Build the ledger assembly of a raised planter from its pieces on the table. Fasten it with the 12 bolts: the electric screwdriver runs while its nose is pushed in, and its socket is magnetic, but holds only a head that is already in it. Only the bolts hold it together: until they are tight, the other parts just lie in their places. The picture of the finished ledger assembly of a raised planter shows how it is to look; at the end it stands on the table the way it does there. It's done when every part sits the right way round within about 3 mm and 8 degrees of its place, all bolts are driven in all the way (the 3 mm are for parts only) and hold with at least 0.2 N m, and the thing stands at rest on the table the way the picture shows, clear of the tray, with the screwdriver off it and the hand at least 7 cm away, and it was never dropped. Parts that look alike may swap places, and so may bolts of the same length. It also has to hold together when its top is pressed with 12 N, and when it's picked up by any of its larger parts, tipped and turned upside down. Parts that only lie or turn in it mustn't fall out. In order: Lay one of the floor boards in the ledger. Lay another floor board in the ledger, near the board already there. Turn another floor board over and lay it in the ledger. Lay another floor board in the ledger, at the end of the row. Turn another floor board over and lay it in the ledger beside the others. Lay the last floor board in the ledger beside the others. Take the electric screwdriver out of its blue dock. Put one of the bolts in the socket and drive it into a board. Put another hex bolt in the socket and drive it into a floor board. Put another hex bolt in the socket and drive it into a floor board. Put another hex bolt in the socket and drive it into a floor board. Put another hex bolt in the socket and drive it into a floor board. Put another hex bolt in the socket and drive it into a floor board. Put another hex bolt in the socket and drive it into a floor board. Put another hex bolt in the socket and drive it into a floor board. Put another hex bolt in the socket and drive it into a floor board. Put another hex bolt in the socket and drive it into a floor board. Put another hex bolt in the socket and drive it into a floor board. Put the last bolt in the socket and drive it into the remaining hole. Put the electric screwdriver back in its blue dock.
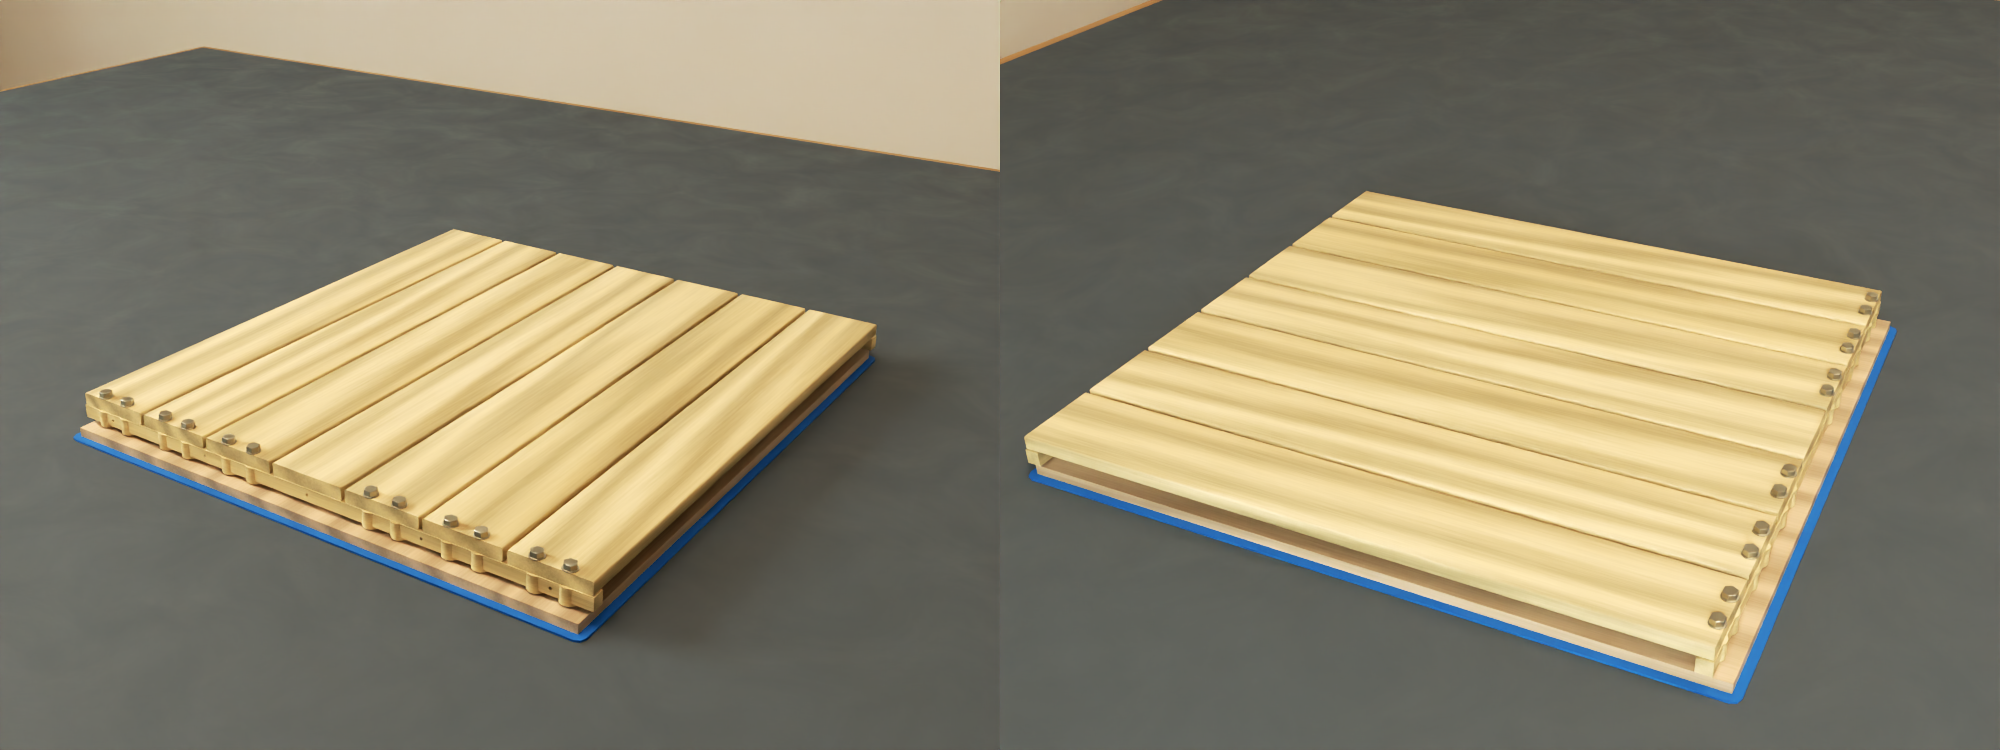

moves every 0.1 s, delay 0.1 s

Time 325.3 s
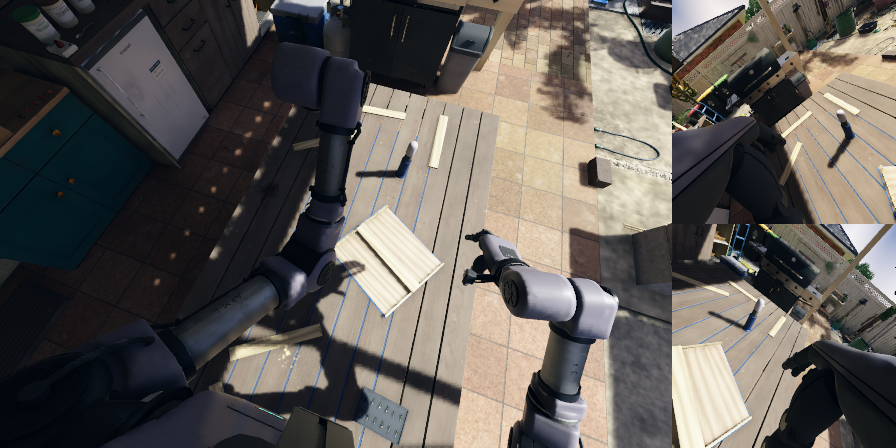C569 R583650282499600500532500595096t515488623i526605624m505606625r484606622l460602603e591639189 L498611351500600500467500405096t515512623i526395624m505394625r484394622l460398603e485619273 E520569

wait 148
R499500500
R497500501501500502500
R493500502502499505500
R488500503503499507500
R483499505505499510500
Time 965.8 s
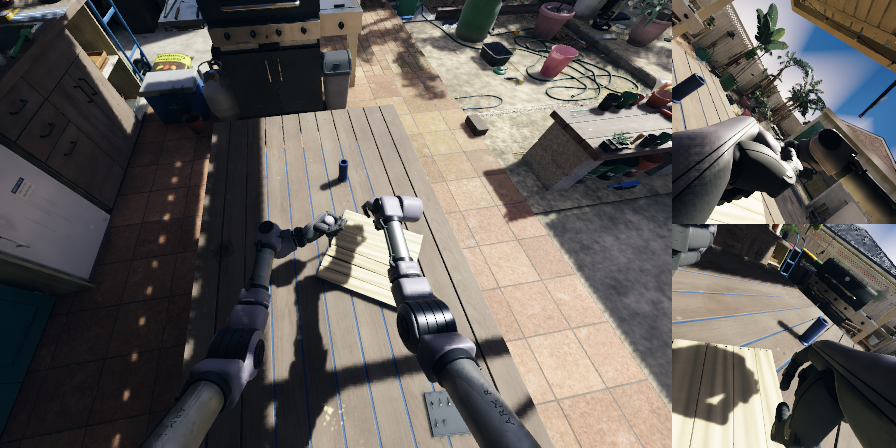C560 R531691367499600500450500586006t515532608i522561610m505544574r489540566l473538559e542627268 L507658338594490466467507406000t536440604i521465571m505466570r490469565l474468558e449639255 E500560

Li500492485m501491487l499491490
L499503499i500492485m501491487r499487490l499491490
Li500492485m501491487r499487490l499491490
L499503499i500492485m501491487r499487490l499491490
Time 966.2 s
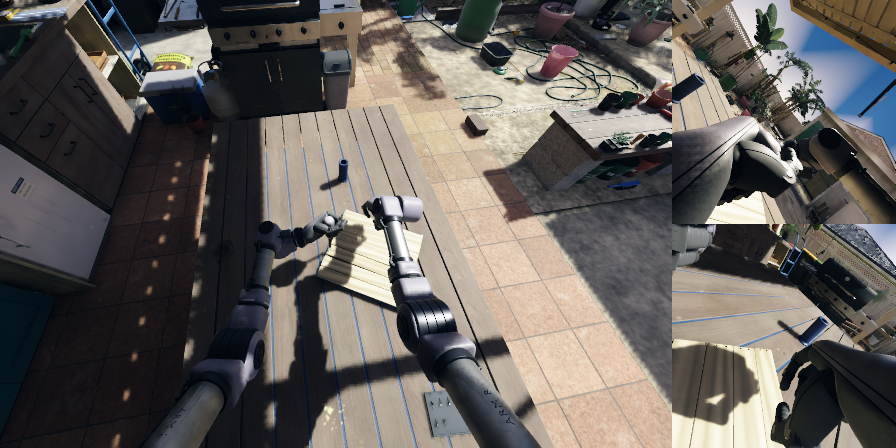C560 R531691367499600500450500586006t515532608i522561610m505544574r489540566l473538559e542627268 L507658338594490466467508406000t536440604i521465571m505466570r490469565l474468558e449639255 E500560

Li500492485m501491487r499487491l499491490
Li500492485m501491487r499487491l499491490
Li500492485m501491487r499487491l499491490
L499503499i500492485m501491487r499487490l499491490
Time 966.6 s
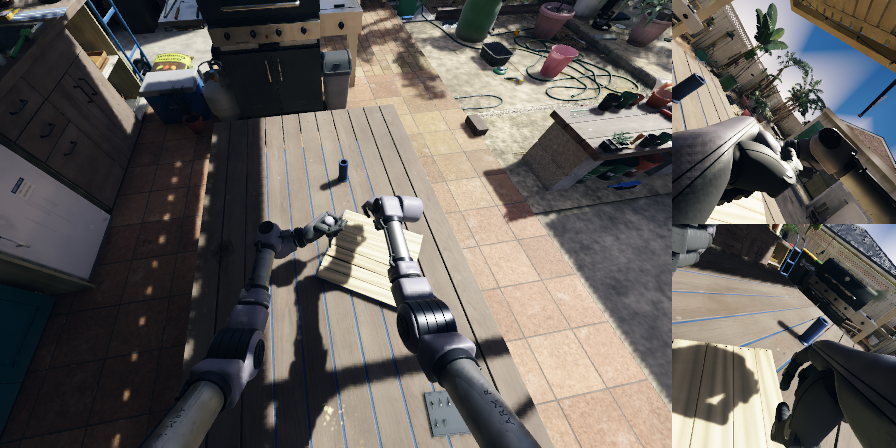C560 R531691367499600500450500586006t515532608i522561610m505544574r489540566l473538559e542627268 L507658338594490466467507406000t536440604i521465571m505466570r490469565l474468558e449638255 E500560

Li500492485m501491487r499487490l499491490
Li500492485m501491487r499487490l499491490
L499503498i500492485m501491487r499487491l499491490
Li500492485m501491487r499487491l499491490
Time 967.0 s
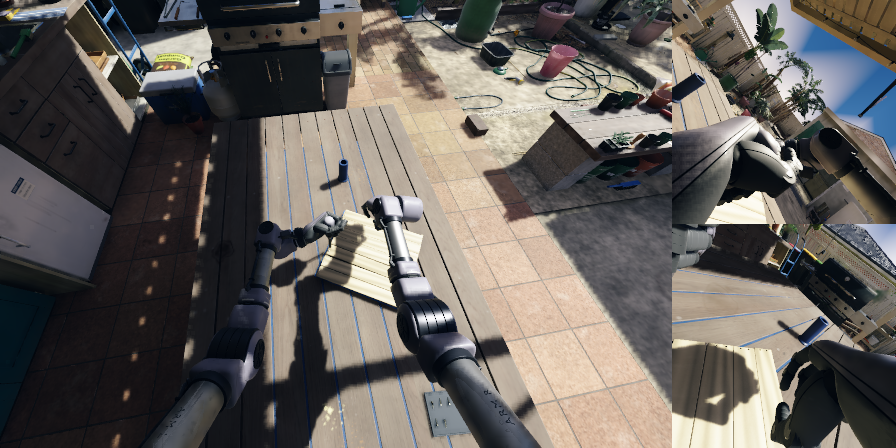C560 R531691367499600500450500586006t515532608i522561610m505544574r489540566l473538559e542627268 L507658338594490466467507406000t536440604i521465571m505466570r490469565l474468558e449638255 E500560

L499503499i500492485m501491487r499487491l499491490
Li500492485m501491487l499491490
L499503499i500492485m501491487r499487490l499491490
Li500492485m501491487r499487490l499491490
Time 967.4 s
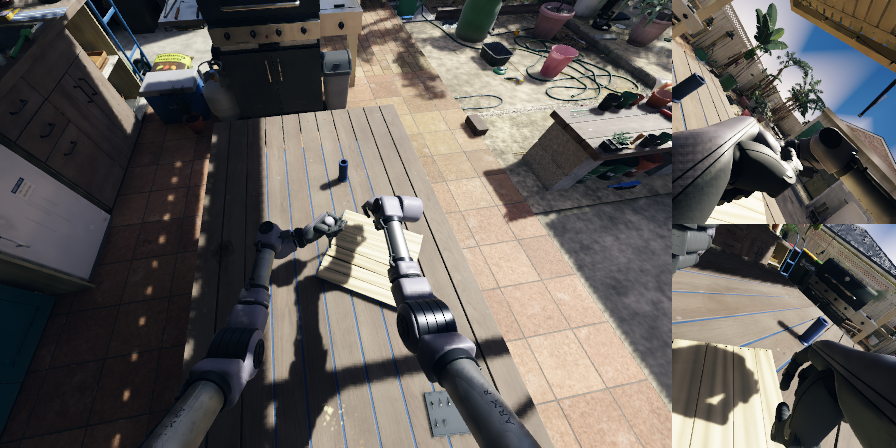C560 R531691367499600500450500586006t515532608i522561610m505544574r489540566l473538559e542627268 L507658338594490466467508406000t536440604i521465571m505466570r490469565l474468558e449638255 E500560

Li500492485m501491487r499487490l499491490
L499503499i500492485m501491488r499487491l499491490
Li500492485m501491488r499487491l499491490
L499503499i500492485m501491487r499487491l499491490
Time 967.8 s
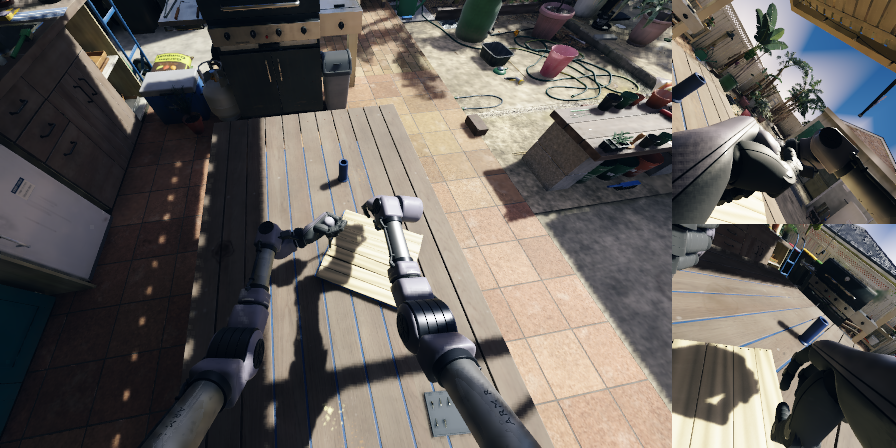C560 R531691367499600500450500586006t515532608i522561610m505544574r489540566l473538559e542627268 L507659338594490466467508406000t536440604i521465571m505466570r490469565l474468558e449638256 E500560

Li500492485m501491487r499487490l499491490
Li500492485m501491487r499487490l499491490
Li500492485m501491487r499487490l499491490
L499503499i500492485m501491488r499487491l499491490
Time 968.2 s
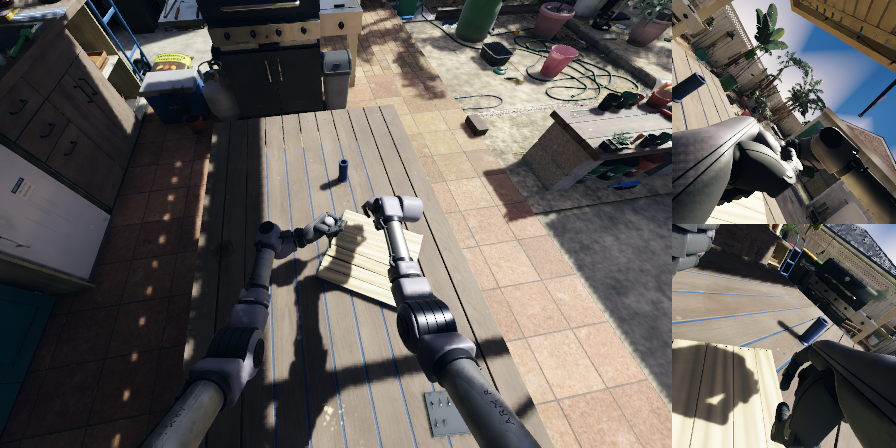C560 R531691367499600500450500586006t515532608i522561610m505544574r489540566l473538559e542627268 L507659338594490466467507406000t536440604i521465571m505466570r490469565l474468558e449638256 E500560

Li500492485m501491488r499487491l499491490
Li500492485m501491487r499487491l499491490
Li500492485m501491487r499487490l499491490
L499503499i500492485m501491487r499487490l499491490
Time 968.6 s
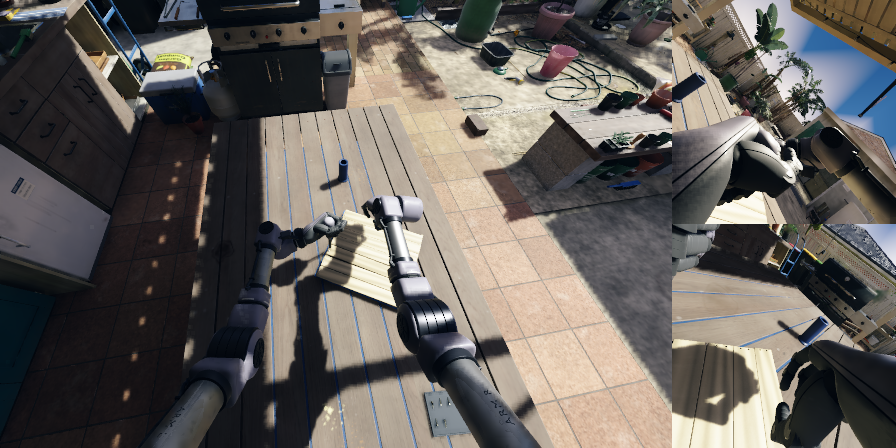C560 R531691367499600500450500586006t515532608i522561610m505544574r489540566l473538559e542627268 L507659338594490466467507406000t536440604i521465571m505466570r490469565l474468558e449638256 E500560

Li500492485m501491487r499487490l499491490
Li500492485m501491487r499487491l499491490
Li500492485m501491487r499487491l499491490
L499503498i500492485m501491487r499487491l499491490
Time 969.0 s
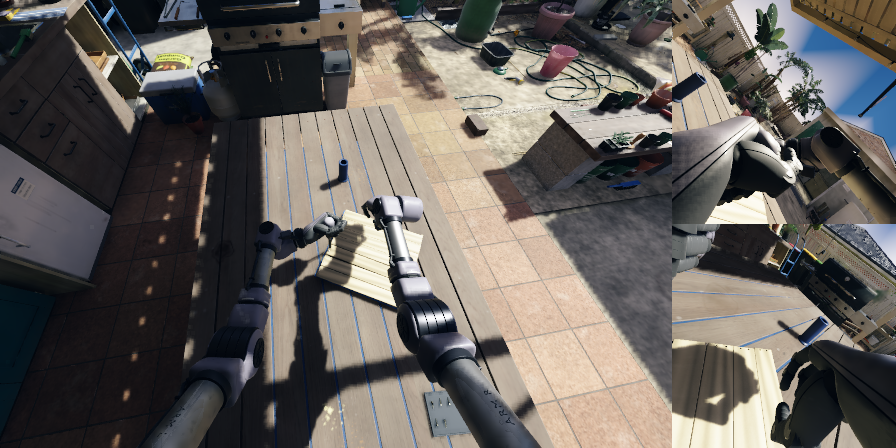C560 R531691367499600500450500586006t515532608i522561610m505544574r489540566l473538559e542627268 L507659338594490466467507406000t536440604i521465571m505466570r490469565l474468558e449638256 E500560

Li500492485m501491487l499491490
Li500492485m501491487r499487490l499491490
Li500492485m501492487r499487490l499491490
L499503499i500492485m501492487r499487490l499491490
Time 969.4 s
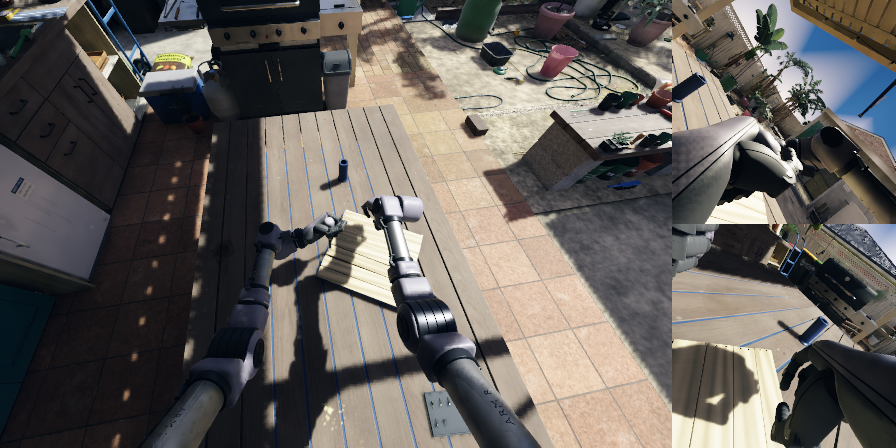C560 R531691367499600500450500586006t515532608i522561610m505544574r489540566l473538559e542627268 L507659338594490467467508406000t536439604i521465571m505465570r490469565l474468558e449638256 E500560

Li500492485m501491487r499487490l499491490
Li500492485m501491487r499487490l499491490
Li500492485m501491488r499487491l499491490
Li500492485m501491488r499487491l499491490
Li500492485m501491488r499487491l499491490
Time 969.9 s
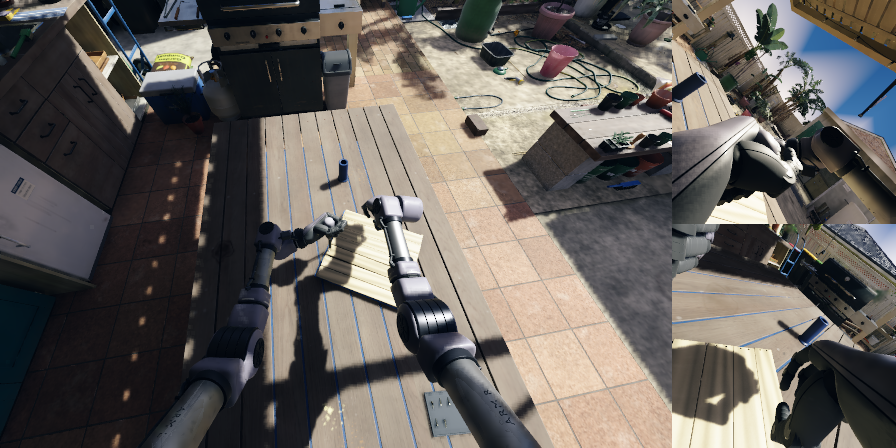C560 R531691367499600500450500586006t515532608i522561610m505544574r489540566l473538559e542627268 L507659338594490466467508406000t536440604i521465571m505466570r490469565l474468558e449638256 E500560

Li500492485m501491487r499487490l499491490
Li500492485m501491487r499487490l499491490
Li500492485m501491487r499487490l499491490
Li500492485m501491487r499487490l499491490
